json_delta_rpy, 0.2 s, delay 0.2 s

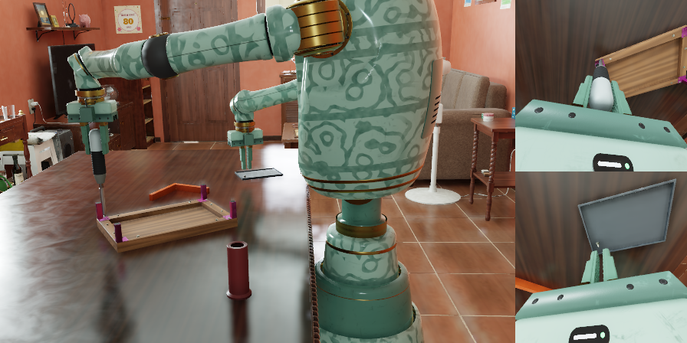R 455 -344 47, -1 1 -100, -77 -64 0, 9. L 636 188 207, 1 -3 -100, -95 -30 0, 32. Base. Camera -227 1250 483, 36 -90 -26, -93 -37 -3

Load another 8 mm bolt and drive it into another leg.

{"left": {"grip": 0.21}}
